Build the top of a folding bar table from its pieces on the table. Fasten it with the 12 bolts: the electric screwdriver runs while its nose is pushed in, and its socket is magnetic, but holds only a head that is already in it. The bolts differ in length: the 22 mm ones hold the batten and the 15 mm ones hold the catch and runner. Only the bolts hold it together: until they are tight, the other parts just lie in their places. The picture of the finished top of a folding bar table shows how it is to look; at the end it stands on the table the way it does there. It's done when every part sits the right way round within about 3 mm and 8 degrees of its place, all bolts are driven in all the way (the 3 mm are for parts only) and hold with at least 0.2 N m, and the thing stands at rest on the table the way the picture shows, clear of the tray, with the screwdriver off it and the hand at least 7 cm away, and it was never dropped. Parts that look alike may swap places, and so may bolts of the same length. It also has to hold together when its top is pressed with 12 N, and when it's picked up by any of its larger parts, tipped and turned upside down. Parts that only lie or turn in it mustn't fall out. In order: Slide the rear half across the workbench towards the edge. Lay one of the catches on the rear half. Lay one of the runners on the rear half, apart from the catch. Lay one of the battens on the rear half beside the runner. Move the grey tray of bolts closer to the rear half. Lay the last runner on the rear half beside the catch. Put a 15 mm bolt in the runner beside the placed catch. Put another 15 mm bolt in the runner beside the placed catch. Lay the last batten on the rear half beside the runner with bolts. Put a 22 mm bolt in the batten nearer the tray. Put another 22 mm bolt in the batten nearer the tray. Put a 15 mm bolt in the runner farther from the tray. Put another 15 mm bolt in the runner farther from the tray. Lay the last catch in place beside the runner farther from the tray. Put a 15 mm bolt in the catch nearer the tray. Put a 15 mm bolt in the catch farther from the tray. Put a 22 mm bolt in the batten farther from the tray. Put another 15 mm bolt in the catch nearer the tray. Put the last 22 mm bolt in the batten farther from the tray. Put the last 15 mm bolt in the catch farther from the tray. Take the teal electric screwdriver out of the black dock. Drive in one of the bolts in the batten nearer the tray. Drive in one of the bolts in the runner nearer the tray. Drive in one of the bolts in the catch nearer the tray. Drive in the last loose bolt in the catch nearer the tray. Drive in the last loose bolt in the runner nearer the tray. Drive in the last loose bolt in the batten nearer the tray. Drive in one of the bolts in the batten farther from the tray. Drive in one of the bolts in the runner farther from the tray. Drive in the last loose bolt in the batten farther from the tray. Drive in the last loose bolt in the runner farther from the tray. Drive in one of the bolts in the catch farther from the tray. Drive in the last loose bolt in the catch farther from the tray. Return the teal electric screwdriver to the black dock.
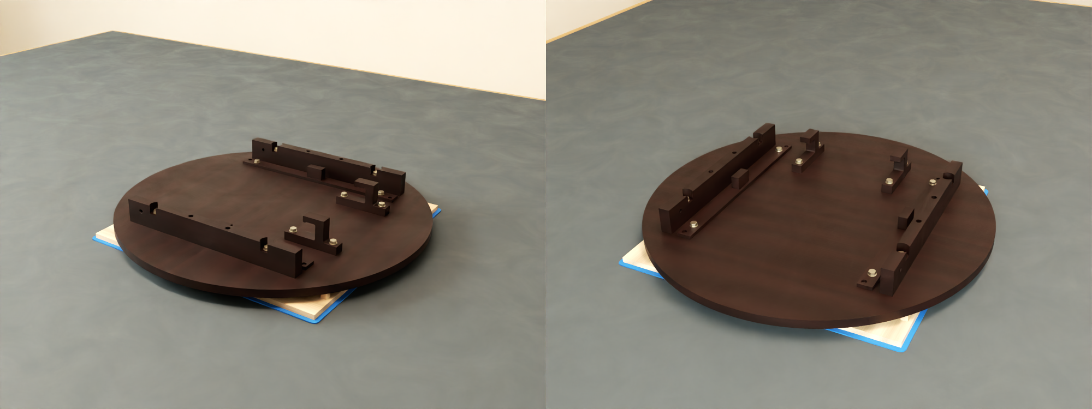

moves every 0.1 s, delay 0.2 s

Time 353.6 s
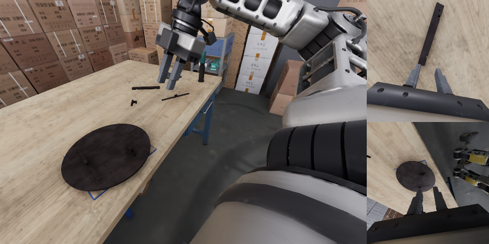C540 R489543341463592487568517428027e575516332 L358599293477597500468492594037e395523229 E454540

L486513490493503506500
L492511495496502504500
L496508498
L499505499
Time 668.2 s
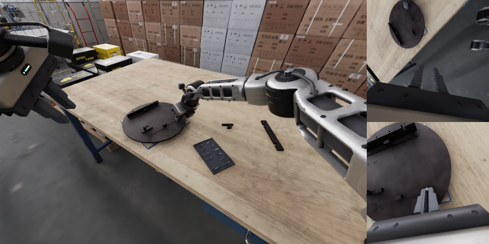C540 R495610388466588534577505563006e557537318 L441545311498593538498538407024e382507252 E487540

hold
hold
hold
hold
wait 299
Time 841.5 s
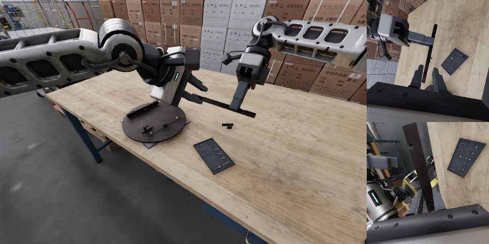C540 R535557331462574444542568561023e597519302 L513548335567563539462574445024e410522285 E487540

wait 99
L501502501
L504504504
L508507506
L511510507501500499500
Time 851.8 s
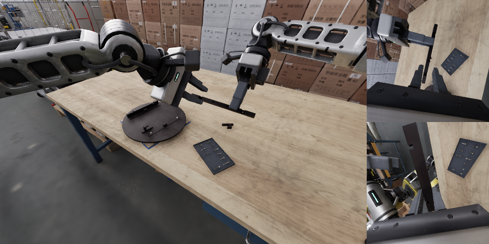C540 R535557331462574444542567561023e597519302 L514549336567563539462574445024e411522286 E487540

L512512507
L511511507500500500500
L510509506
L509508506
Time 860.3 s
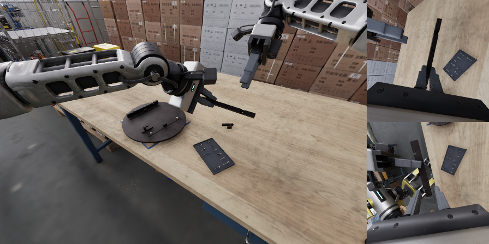C540 R544541344463581453548559565034e591511304 L522557341568563539462575445009e419526290 E487540

R514469489513506494500
R509477476513506494500
R505485469512506495500
R503491467510505495500
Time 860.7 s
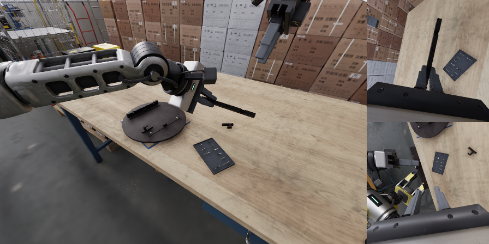C540 R551527343468591473559541570034e598503295 L522557341568563539462575445009e419526290 E487540

R502497471508504496500
R501500477506503498500
R501502486504502499500
R500504493
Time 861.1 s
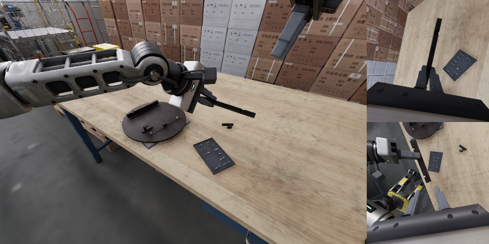C540 R552523330473596490566526570034e608505286 L522557341568563539462575445009e419526290 E487540

R500503497
hold
R500500500500500499500
hold
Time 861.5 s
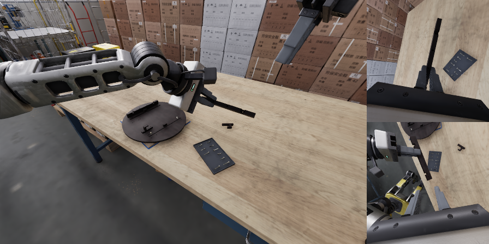C540 R552525327473596493567524570034e610506285 L522557341568563539462575445009e419526290 E487540

R499500500500500500500
R500500500
hold
hold
hold
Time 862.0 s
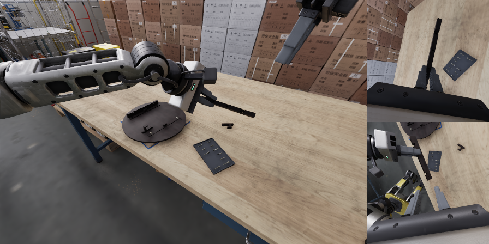C540 R552524327474596493568524570034e610506285 L522557341568563539462575445009e419526290 E487540

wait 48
L500497500
L500493500
L497488502498498500500
L494484504496496500500
L488485507493494499500
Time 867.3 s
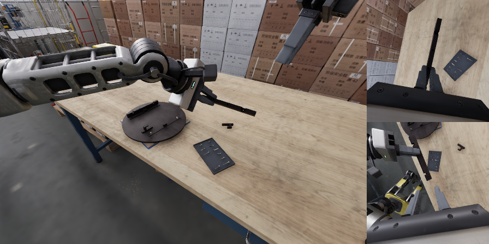C540 R552525327474596493568524570034e610506285 L522554341567563539463574444009e419525290 E487540

L481491510489491499500
L476497514487489499500
L474504516487488500500
L474509517488487500500
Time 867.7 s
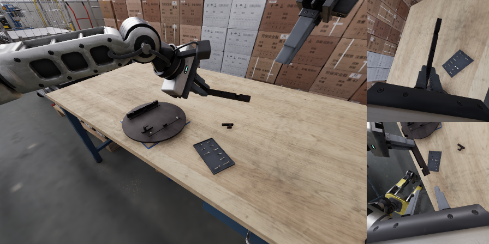C540 R552524327474596493568524570034e610506285 L514550345563568537472565430009e418522289 E487540

L474512517488487500500e496499499
L475515517488487500500
L475517516488486500500
L476519516488486500500
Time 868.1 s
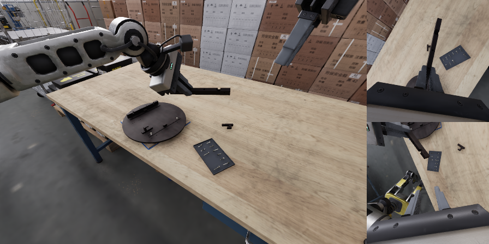C540 R552526327474596493568524570034e610507285 L503556353556575536487551415009e417524289 E487540

L477516515489486500500
L479517513489486500500
L480519513490486500500
L480521513490486500500
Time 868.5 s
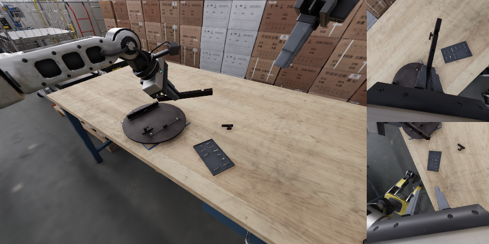C540 R552526327474596493568524570034e610507285 L493564359549581533506535406009e417526289 E487540

L480523512490485501500
L482525510490485501500
L484527509491485501500
L486529508492484501500
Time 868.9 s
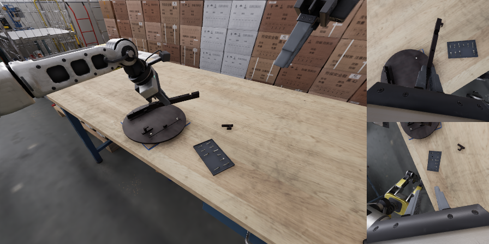C540 R552526327474596493568524570034e610507285 L485574365541586530527520406009e419529290 E487540

L489531506492484501500
L491530505492484501500
L492530503492484501500
L494529502493485501500
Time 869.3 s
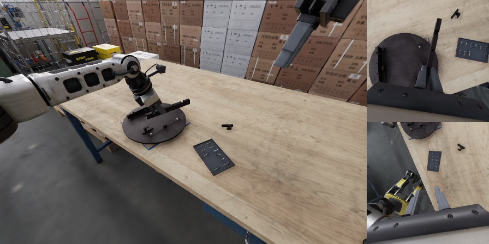C540 R552526327474596493568524570034e610507285 L480587368533590528549509413009e423533291 E487540

L497530502493485502500
L499528501495488502500
L499525500497492501500
L498519500499496500500
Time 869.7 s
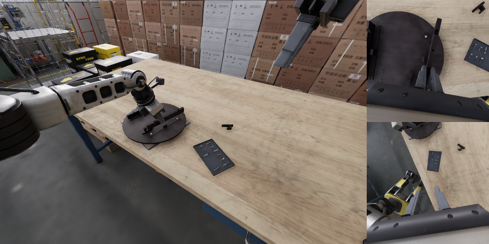C540 R552526327474596493568524570034e610507285 L478600368525594524566502425009e429538293 E487540

L499514499
L499508500
L499503500500500500500
L500500500
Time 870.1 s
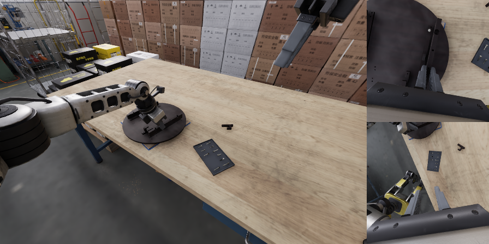C540 R552526327474596493568524570034e610507285 L478606368524594525569501427009e430542292 E487540

hold
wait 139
L500502500
L501505501499500500500
L501508501
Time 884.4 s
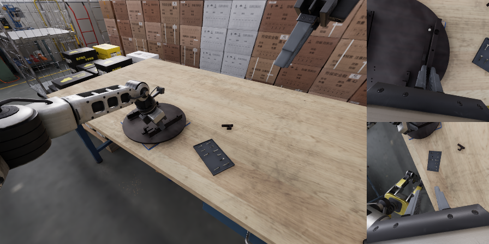C540 R552526327474596493568524570034e610507285 L478606368524594524569501427009e430542292 E487540

L502509501499499499500
L501507501
L501504500
L501503499
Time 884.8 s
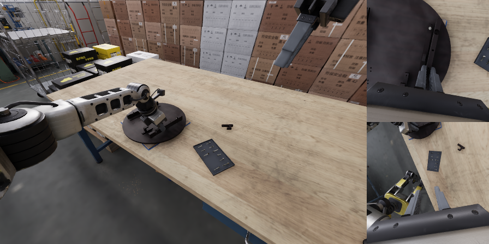C540 R552526327474596493568524570034e610507285 L478610369525594523569499428009e433544293 E487540

hold
L500502500
L501503500
hold
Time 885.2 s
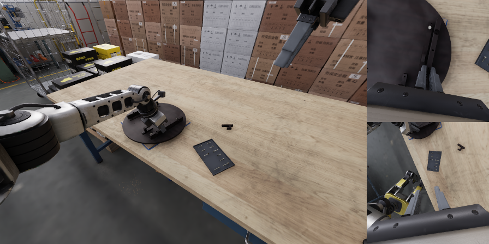C540 R552526327474596493568524570034e610507285 L478611368525594523569500428009e433544293 E487540

hold
hold
hold
hold
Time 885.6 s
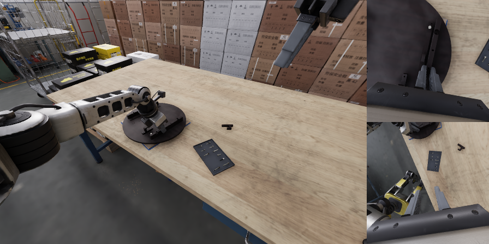C540 R552526327474596493568524570034e610507285 L478611369525594524569500428009e433544293 E487540

hold
hold
hold
hold
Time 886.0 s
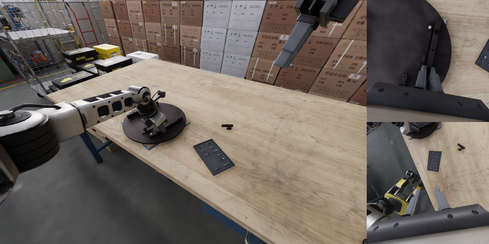C540 R552526327474596493568524570034e610507285 L478611369525594524569500428009e433544293 E487540

hold
hold
hold
hold
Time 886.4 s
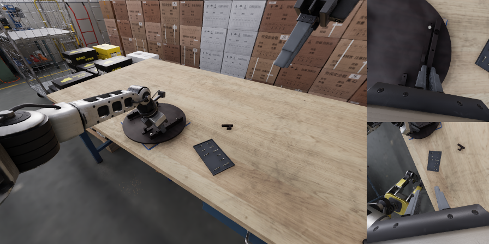C540 R552526327474596493568524570034e610507285 L478611369525594524569500428009e433544293 E487540

hold
hold
hold
hold
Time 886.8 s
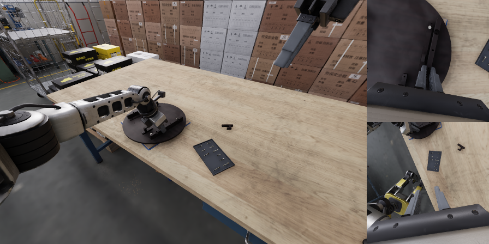C540 R552526327474596493568524570034e610507285 L478611369525594524569500428009e433544293 E487540

hold
hold
hold
hold
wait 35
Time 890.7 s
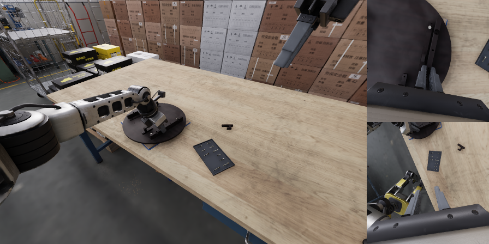C540 R552526327474596493568524570034e610507285 L478611369525594524569500428009e433544293 E487540

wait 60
L501502501
L500501501500500500514
L500500501500500500507
hold
